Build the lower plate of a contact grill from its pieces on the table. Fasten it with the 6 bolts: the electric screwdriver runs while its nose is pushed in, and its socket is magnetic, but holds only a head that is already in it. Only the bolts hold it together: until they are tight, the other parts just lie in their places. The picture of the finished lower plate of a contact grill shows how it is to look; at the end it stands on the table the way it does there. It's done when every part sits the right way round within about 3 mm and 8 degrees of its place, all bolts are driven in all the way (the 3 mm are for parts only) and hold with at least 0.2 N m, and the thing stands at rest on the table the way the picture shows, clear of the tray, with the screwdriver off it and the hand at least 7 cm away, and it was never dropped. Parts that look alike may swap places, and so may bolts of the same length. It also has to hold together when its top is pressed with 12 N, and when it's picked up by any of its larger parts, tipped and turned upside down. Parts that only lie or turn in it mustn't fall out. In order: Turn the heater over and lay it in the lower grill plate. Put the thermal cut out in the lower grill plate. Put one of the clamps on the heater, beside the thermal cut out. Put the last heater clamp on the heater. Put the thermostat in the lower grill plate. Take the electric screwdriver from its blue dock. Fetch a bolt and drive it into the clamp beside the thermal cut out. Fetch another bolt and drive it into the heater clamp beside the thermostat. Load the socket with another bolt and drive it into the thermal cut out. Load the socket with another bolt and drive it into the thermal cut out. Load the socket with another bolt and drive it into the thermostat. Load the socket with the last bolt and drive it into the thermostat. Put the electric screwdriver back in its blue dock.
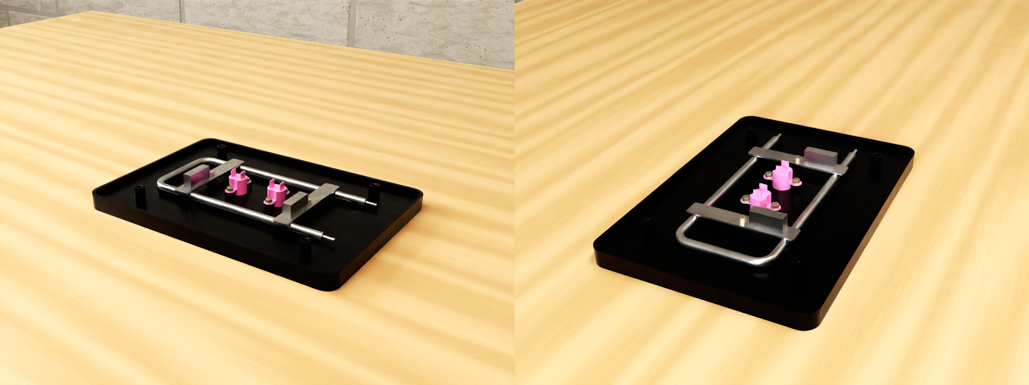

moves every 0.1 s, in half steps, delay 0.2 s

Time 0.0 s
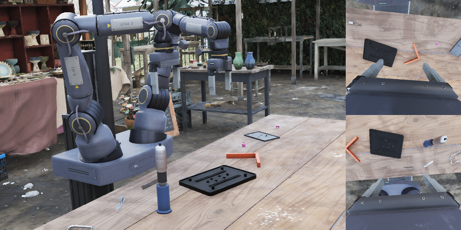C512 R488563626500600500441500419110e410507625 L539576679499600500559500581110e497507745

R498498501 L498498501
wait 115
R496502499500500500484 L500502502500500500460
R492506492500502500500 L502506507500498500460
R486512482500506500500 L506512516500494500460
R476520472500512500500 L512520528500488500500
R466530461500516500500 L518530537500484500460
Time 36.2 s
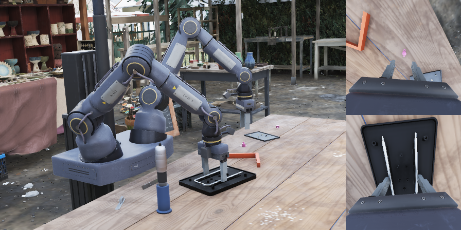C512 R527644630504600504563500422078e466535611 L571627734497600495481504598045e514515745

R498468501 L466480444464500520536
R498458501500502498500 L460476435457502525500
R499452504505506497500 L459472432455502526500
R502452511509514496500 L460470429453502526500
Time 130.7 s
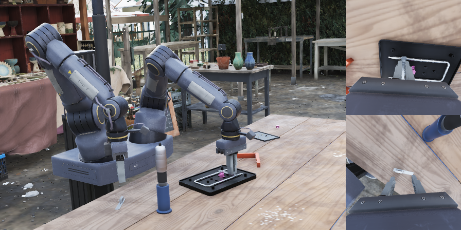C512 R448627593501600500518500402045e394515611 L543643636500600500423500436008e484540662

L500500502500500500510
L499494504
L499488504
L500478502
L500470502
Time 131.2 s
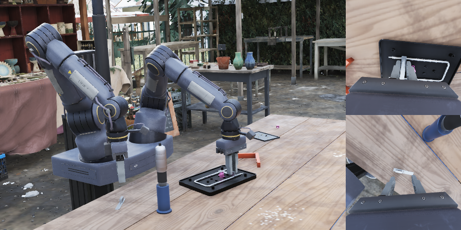C512 R448627593501600500518500402045e394515611 L543642636500600500423500436024e483540663

L500464502
L500464502
L500470502
L500480502
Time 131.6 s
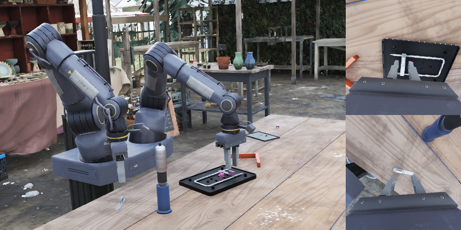C512 R448627593501600500518500402045e394515611 L543637636500600500423500436026e482537664

L500490502
hold
hold
hold
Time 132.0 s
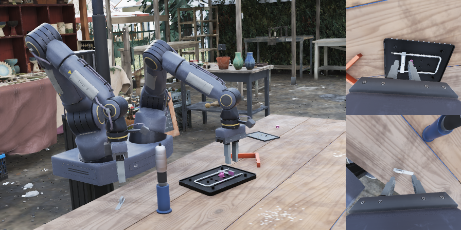C512 R448627593501600500518500402045e394515610 L543633636500600500423500436026e481535666

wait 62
R500498502500500500477
R499500504500494500500 L502496509
R499502504500488500500 L504492517
R499504506500476500500 L505488532
R499508506500464500500 L508484545
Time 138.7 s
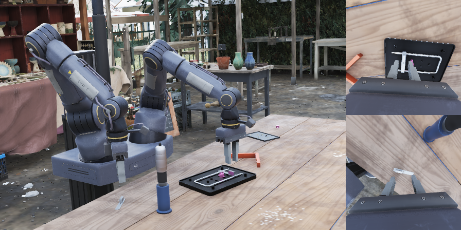C512 R448628593501600500521500402037e394515610 L543633637500600500423500436026e481535666

R496512509498452500500 L510480562
R495516511498440500500 L513476575
R495516511500434500500 L513472583
R496518509500428500500 L515470590
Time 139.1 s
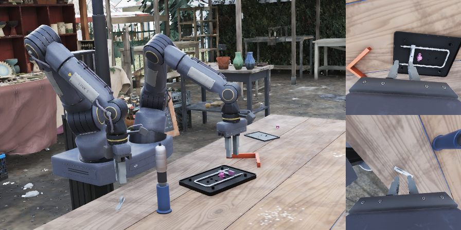C512 R447630594501600500549500413022e393516608 L545629648500600500423500436026e482530670

R495520511500430500500e491522471 L516470588
R495520511500432500500 L518470589500500500500
R496520509500438500500 L516470588
R498520510498450500500 L515474582
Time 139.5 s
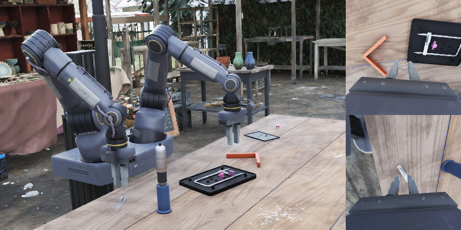C512 R446634596501600501586500449022e392520603 L549623666500600500423500436026e484522679

R498520508498462500500 L513476573
R497516505500474500500 L509482556
R497514503500486500500 L505486538
R500510502 L504490526
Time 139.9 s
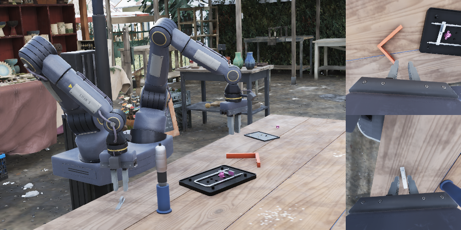C512 R446639597500600501599500484022e391525597 L552617683500600499423500436026e487515690

R500506502 L503494513
hold
hold
hold
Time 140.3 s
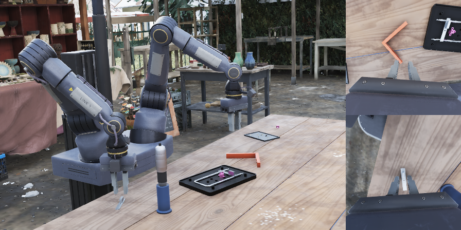C512 R446641597500600501599500486022e392526596 L553616687500600500423500436026e488514692

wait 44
R500500502
R500502502
R500506500
R500510500
R501512502e500516484
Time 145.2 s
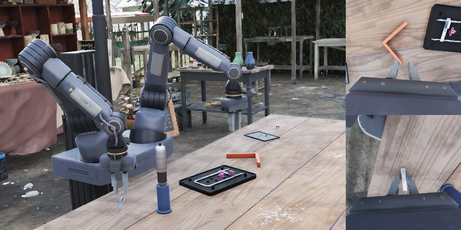C512 R446641597500600500599500486022e392526595 L553616687500600500423500436026e488514692

R500512502500498500500
R500512502
R500512502
R500510502
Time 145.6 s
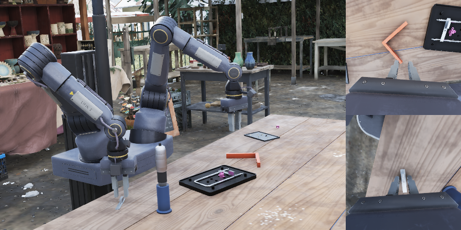C512 R446645597500600501599500486022e392530592 L553616686500600500423500436026e488514692

R499508504
hold
R500502502
hold
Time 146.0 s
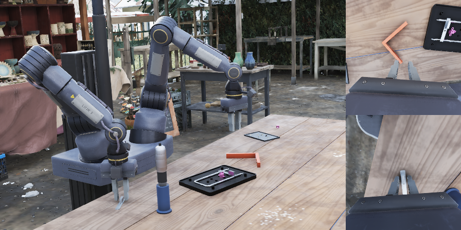C512 R446647597500600501599500486022e393531590 L553616686500600500423500436026e488514692

R500500500500500500478
hold
hold
hold
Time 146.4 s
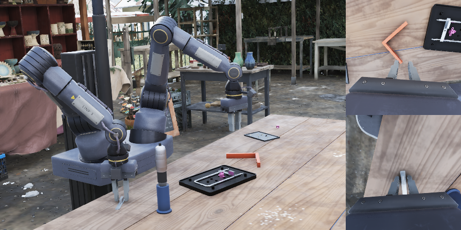C512 R446647597500600501599500486022e393532590 L553616686500600500423500436026e488514692

hold
R500498502
hold
hold
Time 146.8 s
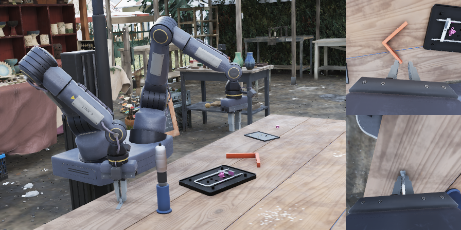C512 R446647597500600501599500486007e393532590 L553616686500600500423500436026e488514692

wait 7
R500494502
R500486502
R500476502
R499468504
R503458505500504500500
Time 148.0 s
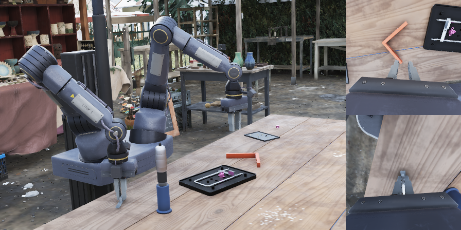C512 R446645597500600501599500486007e393531591 L553616686500600500423500436026e488514692

R511452505500512500500
R525456508500524500500
R540464514500536500500
R559476520500550500500
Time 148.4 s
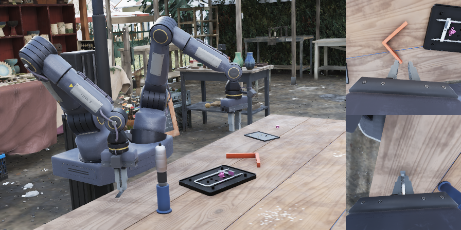C512 R448637598500600500598500480007e392524598 L553616687500600500423500436026e488514692

R574486526500564500500e554516466
R586492529500574500500
R589496530500578500500
R589498530498578500500
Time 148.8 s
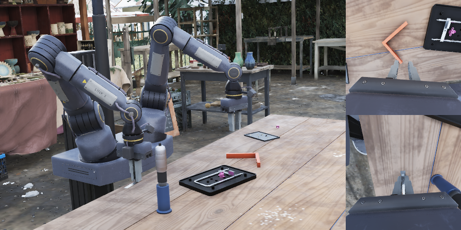C512 R461632602500600501582500442007e399524596 L553616687500600500423500436026e488514692

R591498532499580498500e587520482
R589496532500580498500
R589498530500580498500
R591498530500582500500
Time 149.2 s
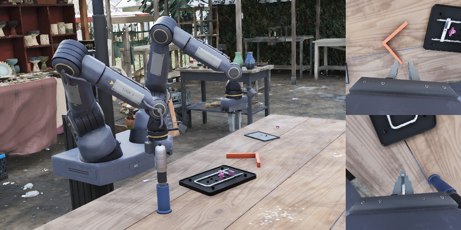C512 R481632608501600500537499407007e417528590 L553616687500600500423500436026e488514692

R589500532500580500500
R589498532499580498500e582518518
R588498529499578498500
R580504528500572498500
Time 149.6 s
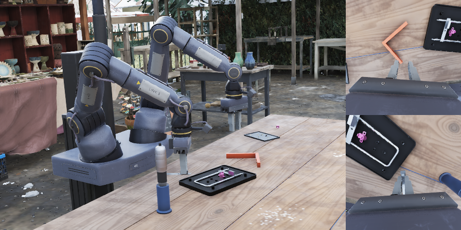C512 R502632614500600500477500403007e436531592 L553616687500600500423500436026e488514692

R570510525500564500500
R555518519500550498500
R542524514500536498500
R523526508499522498500
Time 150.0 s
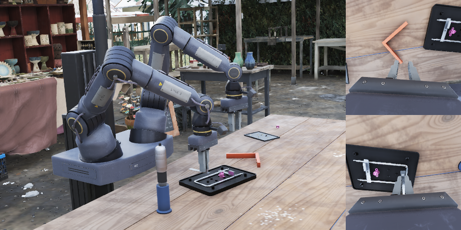C512 R519634619500600499432499426007e452535597 L553616687500600500423500436026e488514692

R511526505498510500500
R501518502500502500500
R500512500
R498506500
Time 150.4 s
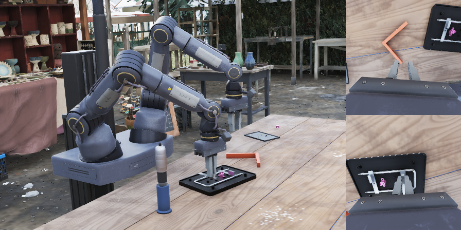C512 R524640621500600499423499437007e460539600 L553616687500600500423500436026e488514692

hold
R498500501
hold
hold
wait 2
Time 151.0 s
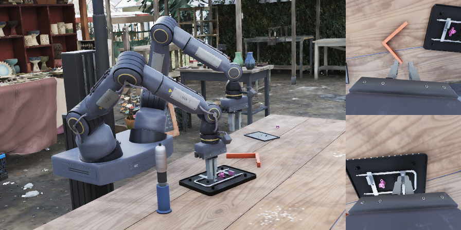C512 R524641620500600499423500436007e461540599 L553616687500600500423500436026e488514692

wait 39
R498502501500502498500
R498506501
R498508500
R498506500
hold
hold
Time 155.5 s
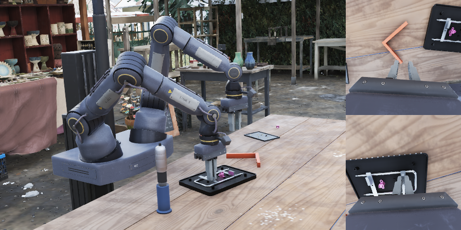C512 R523643620501600499422500437007e461540599 L553616687500600500423500436026e488514692

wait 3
R500500502
R500502502
R498504501
R498504500
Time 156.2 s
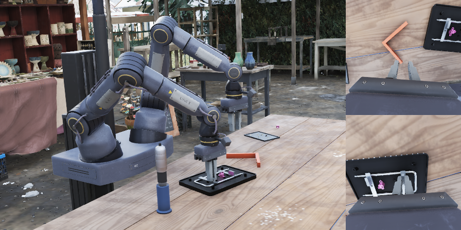C512 R523643620501600499422500437007e461540599 L553616687500600500423500436026e488514692

R498498501
hold
hold
hold
hold
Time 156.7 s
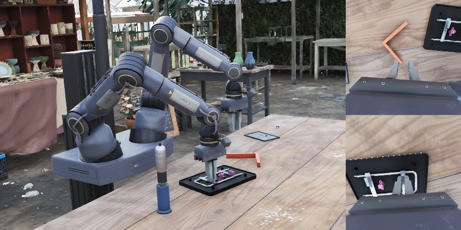C512 R523643620501600499422500437007e461540599 L553616687500600500423500436026e488514692

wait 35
R498498500500500500514
R498498500500500500509
hold
hold
hold
hold
R500498502498500500510
R500494502
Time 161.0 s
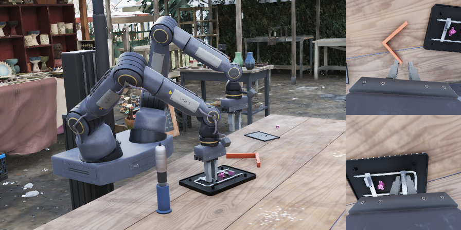C512 R523643620501600499422500437016e461540599 L553616687500600500423500436026e488514692

R500488502
R498476500
R498468500
R500464502
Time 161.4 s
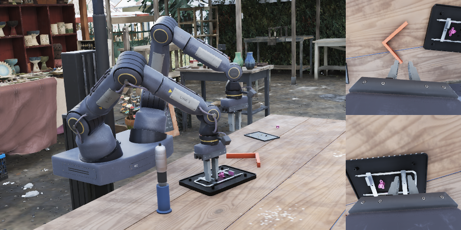C512 R523641620501600498422500437026e461540600 L553616687500600500423500436026e488514692

R500464502
R500472502
R498482500
R498492500
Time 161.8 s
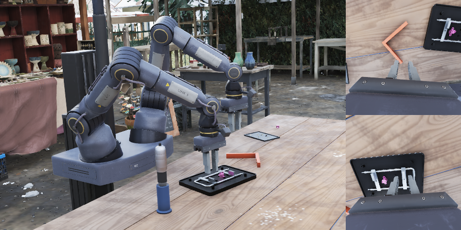C512 R523634621501600498422500437026e457536601 L553616687500600500423500436026e488514692

hold
hold
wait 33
B500504500
B500516500
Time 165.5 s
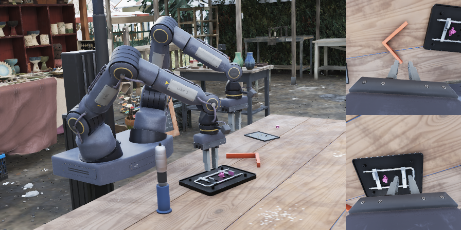C512 R523633620501600498422500437026e457535601 L553616687500600500423500436026e488514692

B500532500
R502498507500500500500 B500546500
B500550500
B500549500
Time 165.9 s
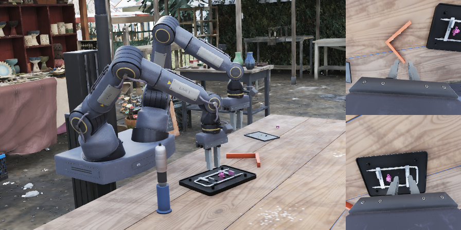C512 R529633628501600499422500437026e464535611 L558616694501600500423500436026e495514702

B500541500
B500526500
hold
hold
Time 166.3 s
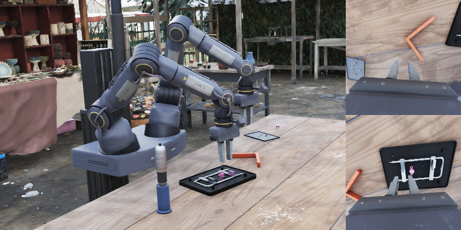C512 R540633643501600499422500437026e473535623 L570616709500600499423500436026e504514714

hold
hold
hold
hold
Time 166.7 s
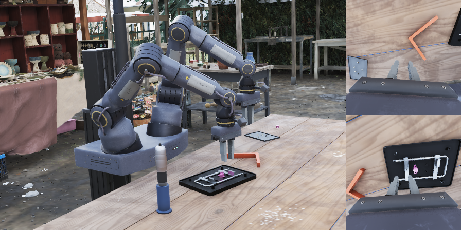C512 R540633644501600499422500437026e474535624 L570616710500600500423500437026e505514716

hold
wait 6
R498498500 L500498502500500500519
R493496496 L504500509500506500500
R484492490 L507500520500514500500
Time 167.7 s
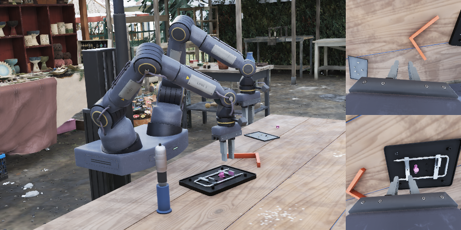C512 R541633644501600499422500437026e474535624 L571616711500600500423500436026e505514716

R470484480 L516502535500526500500
R458478471 L523504549500536500500
R444472460 L533508568500550500500
R433468453 L540508580500560498500
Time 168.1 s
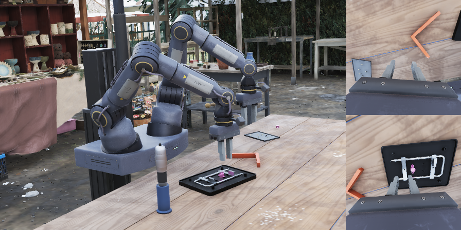C512 R536631641501600499422500437026e468532623 L574617716500600500414500448045e510513721

R425464445 L545508587500566498500
R424464447 L545508587500568500500
R423464444e418474497 L546508589500568500500
R426466447 L550508590500570500500
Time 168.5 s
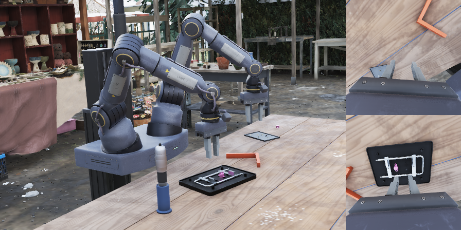C512 R524625632502600499422501437026e456526621 L582619730500600500401500484045e519512730

R439472456 L549506588500568498500
R449478463 L548508592500570498500
R463484475 L548508592500570500500
R477490484 L546508589500568500500
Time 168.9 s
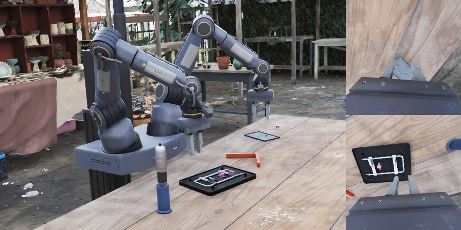C512 R508617620502600499422501437026e437519624 L594621751500600500408500540045e533515746

L545510587500568498500
L545510587500568498500
L546510589500568500500
R498498500 L546508589500570500500
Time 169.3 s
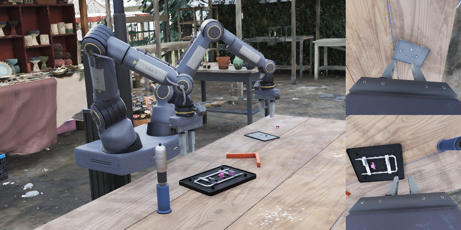C512 R504616617501600499422500437026e434518625 L603623768500600500435500576045e540519754

L548508590500570498500
L547508587500568498500
L545508585500566500500
L544506581500564500500
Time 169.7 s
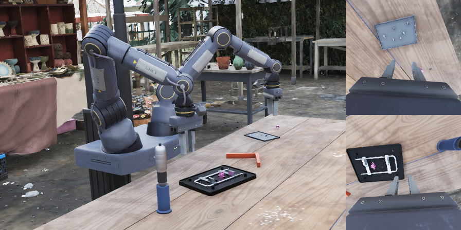C512 R504616617501600499422500437026e434518625 L614625787500600499482500598045e549528764

L538504571500556498500
L528504556500544498500
L518502537500530498500
L511500523500518498500
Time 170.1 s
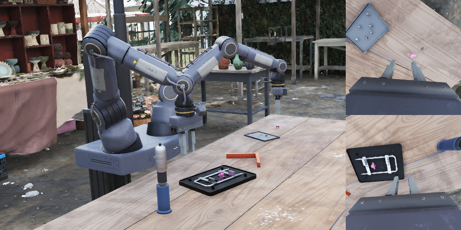C512 R504616617501600499422500437026e434518625 L624627804499600499528501596045e557540775

L503500511500510498500
hold
hold
hold
